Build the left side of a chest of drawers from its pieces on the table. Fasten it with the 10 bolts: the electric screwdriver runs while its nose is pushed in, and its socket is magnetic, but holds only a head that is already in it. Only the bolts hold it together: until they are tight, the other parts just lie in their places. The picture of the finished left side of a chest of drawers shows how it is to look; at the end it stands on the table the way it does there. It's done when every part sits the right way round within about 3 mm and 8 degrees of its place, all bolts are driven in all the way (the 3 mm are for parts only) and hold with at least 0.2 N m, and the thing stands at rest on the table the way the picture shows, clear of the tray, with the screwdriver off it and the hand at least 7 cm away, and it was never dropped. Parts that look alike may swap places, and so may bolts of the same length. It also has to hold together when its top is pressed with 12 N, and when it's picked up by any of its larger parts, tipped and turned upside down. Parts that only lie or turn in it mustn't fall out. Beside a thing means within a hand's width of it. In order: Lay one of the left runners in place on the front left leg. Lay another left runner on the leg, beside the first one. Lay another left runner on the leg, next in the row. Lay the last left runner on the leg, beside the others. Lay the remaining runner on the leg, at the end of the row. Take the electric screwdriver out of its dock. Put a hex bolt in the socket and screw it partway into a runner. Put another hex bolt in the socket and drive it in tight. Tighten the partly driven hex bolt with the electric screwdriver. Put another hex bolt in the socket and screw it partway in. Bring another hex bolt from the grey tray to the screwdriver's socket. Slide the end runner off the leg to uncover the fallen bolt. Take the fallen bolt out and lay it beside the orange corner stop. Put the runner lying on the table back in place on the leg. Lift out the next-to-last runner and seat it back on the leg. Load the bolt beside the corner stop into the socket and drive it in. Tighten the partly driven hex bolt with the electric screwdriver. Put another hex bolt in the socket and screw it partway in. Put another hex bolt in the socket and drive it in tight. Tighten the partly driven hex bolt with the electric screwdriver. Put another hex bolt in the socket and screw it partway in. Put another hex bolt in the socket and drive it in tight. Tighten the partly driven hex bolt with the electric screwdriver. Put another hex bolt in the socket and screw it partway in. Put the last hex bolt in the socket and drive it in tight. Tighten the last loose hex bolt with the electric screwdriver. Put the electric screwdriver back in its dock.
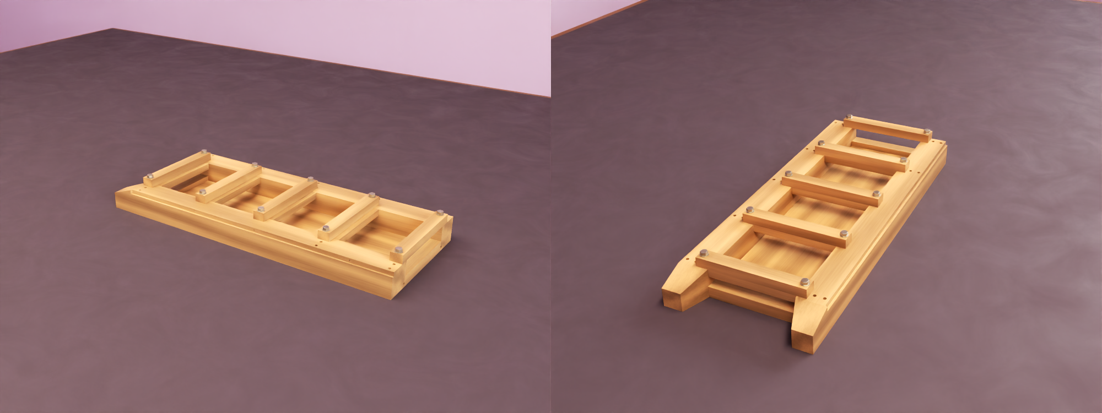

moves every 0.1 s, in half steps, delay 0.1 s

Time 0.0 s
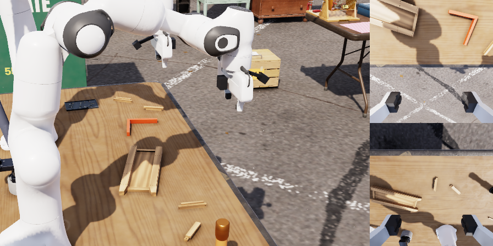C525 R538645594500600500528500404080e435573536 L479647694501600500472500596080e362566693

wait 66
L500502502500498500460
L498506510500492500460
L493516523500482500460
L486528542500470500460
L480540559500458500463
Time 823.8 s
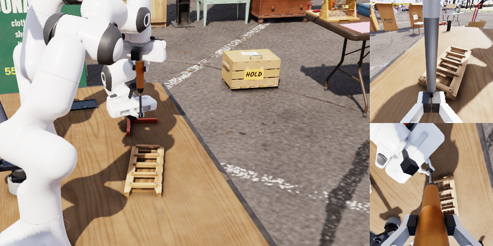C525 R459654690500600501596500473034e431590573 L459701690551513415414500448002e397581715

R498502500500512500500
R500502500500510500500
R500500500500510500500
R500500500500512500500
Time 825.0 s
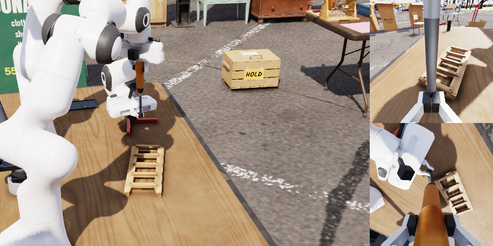C525 R459654690501600501586500449034e430590573 L459701690551513415414500448001e397581715

hold
R500500500500496500500
R500502500500490500500
R500502500500492500500
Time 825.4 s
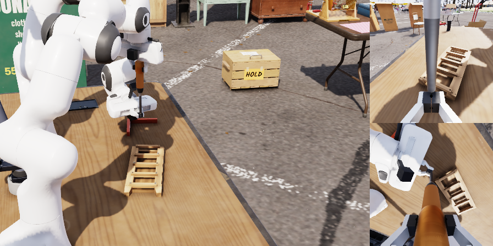C525 R459654690501600501586500448034e430590573 L459701690551513415414500448001e397581715

R500502500500496500500
hold
R500502500500496500500
R500502500500494500500
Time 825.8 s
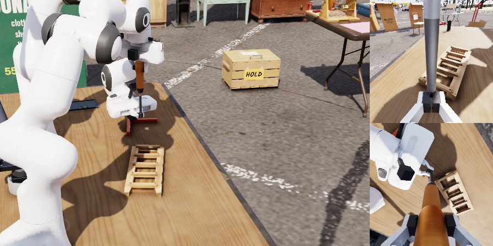C525 R459654690501600501587500451034e430590573 L459701690551513415414500448002e397581715

R500502500500494500500
hold
hold
hold
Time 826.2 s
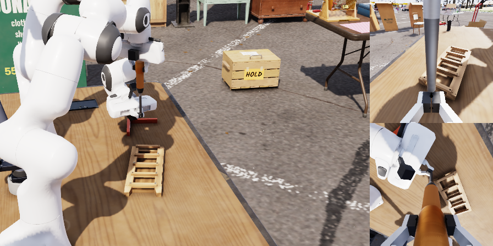C525 R459654690501600501589500454034e430590573 L459701690551513415414500448002e397581715

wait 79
R500500500
R500498500
R500498500500514500500
R500498502500528500500
R500500502500522500500
R500502500
